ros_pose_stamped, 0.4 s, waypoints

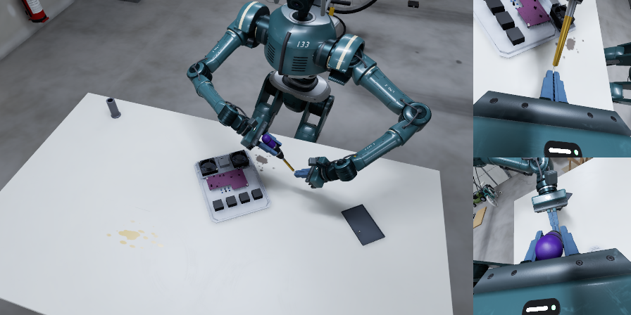R 450 166 221, -19 87 -45, 98 15 -14, 32. L 419 261 103, 2 -74 -68, -98 -15 14, 1. Base. Camera 1160 492 1136, -51 -36 -78, -58 82 0
right_pose: {position: {x: 0.4500, y: 0.1658, z: 0.2213}, orientation: {x: -0.583, y: -0.622, z: -0.295, w: 0.432}}
right_gripper: {position: 0.0322}
left_pose: {position: {x: 0.4192, y: 0.2614, z: 0.1034}, orientation: {x: 0.712, y: -0.575, z: 0.261, w: 0.306}}
left_gripper: {position: 0.0006}
base: {forward: 0.0000, left: 0.0000, turn_left: 0.000}

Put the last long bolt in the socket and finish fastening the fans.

right_pose: {position: {x: 0.4508, y: 0.1660, z: 0.2303}, orientation: {x: -0.583, y: -0.623, z: -0.295, w: 0.430}}
right_gripper: {position: 0.0000}
left_pose: {position: {x: 0.4185, y: 0.2619, z: 0.1113}, orientation: {x: 0.712, y: -0.575, z: 0.261, w: 0.305}}
left_gripper: {position: 0.0156}
base: {forward: 0.0001, left: 0.0001, turn_left: 0.000}
